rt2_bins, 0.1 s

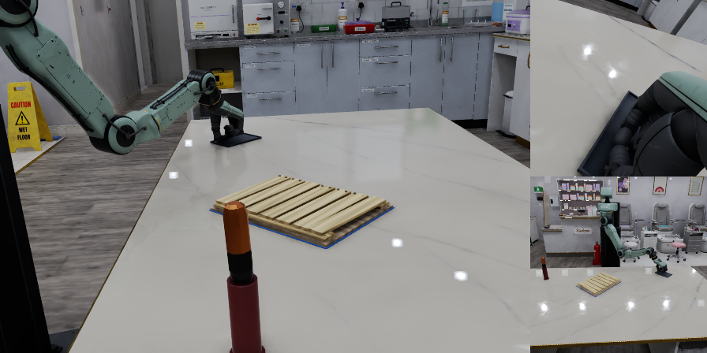R 333 646 3, -11 10 -99, 47 88 4, 0, tips 22 48 129, 25 65 130, 8 52 89, -13 49 80. Base. Camera 870 -999 445, -23 92 -32, 97 22 -5

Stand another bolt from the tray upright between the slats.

0 128 128 128 128 128 128 255 128 128 128 128 128 128 128 128 128 128 128 128 128 128 128
